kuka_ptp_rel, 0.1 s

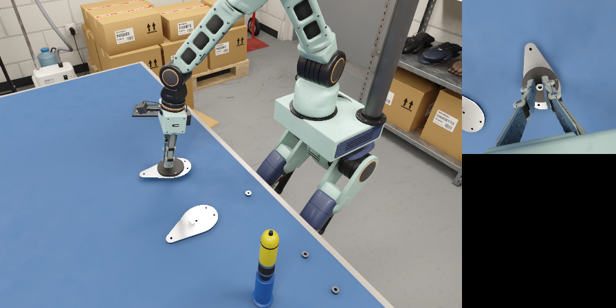R joints -17 33 -38 118 42 31 -36, 484 -124 54, 17 -5 -98, -25 -97 0, 16. Torso joints 280. Camera 769 655 752, -42 -64 -64, -84 54 1

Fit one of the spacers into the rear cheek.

PTP_REL {A1 0.17, A2 0.10, A3 0.27, A4 0.14, A5 0.23, A6 -0.28, A7 -0.21}
GRIP(10.9)
